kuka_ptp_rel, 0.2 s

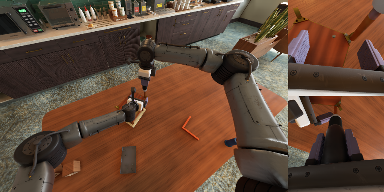R joints 100 41 -95 92 98 -91 5, 567 -220 368, 0 1 -100, 73 -69 0, 34. L joints 79 5 -107 86 11 -36 -96, 576 -177 212, 62 -64 -45, -72 -69 -1, 94. Torso joints 379. Base. Head -27 54. Camera 225 -33 759, 52 -27 -81, -45 -89 0

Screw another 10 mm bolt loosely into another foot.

R: PTP_REL {A1 1.15, A2 -1.91, A3 1.00, A4 -2.11, A5 1.04, A6 -1.70, A7 -0.02}
R: GRIP(0.0)
L: PTP_REL {A1 2.38, A2 1.06, A3 0.12, A4 2.92, A5 2.64, A6 -1.30, A7 -0.09}
